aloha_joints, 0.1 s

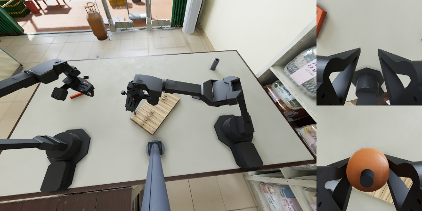R joints 74 38 51 0 72 0, 221 106 137, 9 31 -95, 96 -27 0, 38. L joints 28 -14 120 0 74 -1, 302 342 149, 1 0 -100, -48 -88 -1, 34. Head -6 60. Camera -94 -7 652, 50 -5 -87, -10 -100 0
[0.493, -0.249, 2.091, -0.008, 1.293, -0.010, 0.51, 1.298, 0.665, 0.896, 0.000, 1.250, -0.002, 0.57, -0.099, 1.047]

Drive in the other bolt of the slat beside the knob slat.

[0.493, -0.250, 2.091, -0.008, 1.293, -0.010, 0.51, 1.298, 0.631, 0.959, -0.001, 1.199, 0.000, 0.50, -0.098, 1.046]
